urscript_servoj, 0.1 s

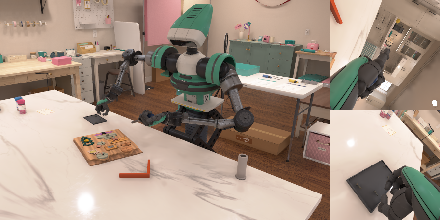R joints 47 91 -70 123 36 -84 124, 367 -472 31, 2 -5 -100, 23 -97 5, 3, tips 17 34 106, 18 60 107, 7 43 74, -10 40 66, -21 39 60. L joints 28 44 -48 117 113 40 78, 554 110 274, 55 -39 74, -83 -14 54, 0, tips 64 -96 79, 22 -37 73, 5 -36 74, -11 -29 66, -28 -38 71. Torso joints 229. Base. Camera 1409 1031 713, -70 -63 -34, -68 74 2
servoj([0.8228, 1.5822, -1.2224, 2.1442, 0.6210, -1.4621, 2.1699]) # right
rq_move(247) # right
set_thumb([0.017, 0.034, 0.106]) # right
set_index([0.018, 0.060, 0.107]) # right
set_middle([0.007, 0.043, 0.074]) # right
set_ring([-0.010, 0.040, 0.066]) # right
set_little([-0.021, 0.039, 0.060]) # right
servoj([0.4803, 0.7622, -0.8452, 2.0399, 1.9748, 0.7054, 1.3689]) # left
rq_move(255) # left
set_thumb([0.064, -0.096, 0.079]) # left
set_index([0.022, -0.037, 0.073]) # left
set_middle([0.005, -0.036, 0.074]) # left
set_ring([-0.011, -0.029, 0.066]) # left
set_little([-0.028, -0.038, 0.071]) # left
set_torso([0.229])
set_base([0.000, 0.000, 0.0000])

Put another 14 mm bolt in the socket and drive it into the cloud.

servoj([0.8217, 1.5822, -1.2228, 2.1414, 0.6241, -1.4673, 2.1722]) # right
rq_move(248) # right
servoj([0.4812, 0.7625, -0.8445, 2.0430, 1.9851, 0.7059, 1.3626]) # left
set_index([0.022, -0.039, 0.068]) # left
set_middle([0.005, -0.038, 0.068]) # left
set_ring([-0.011, -0.031, 0.061]) # left
set_little([-0.028, -0.039, 0.068]) # left
set_base([0.000, 0.000, -0.0001])
